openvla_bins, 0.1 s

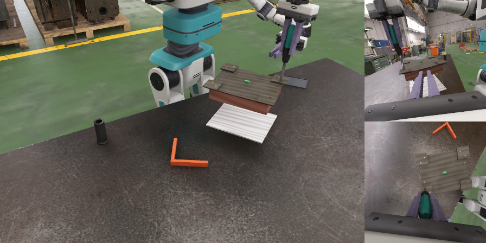R 382 -261 1161, -5 83 55, -68 -43 59, 27. L 393 -288 1372, -69 53 -49, -72 -41 56, 13. Base. Camera 802, 0 -81 -59

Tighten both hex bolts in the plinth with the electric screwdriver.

128 128 128 128 128 128 0 128 128 128 128 128 128 25 128 128 128
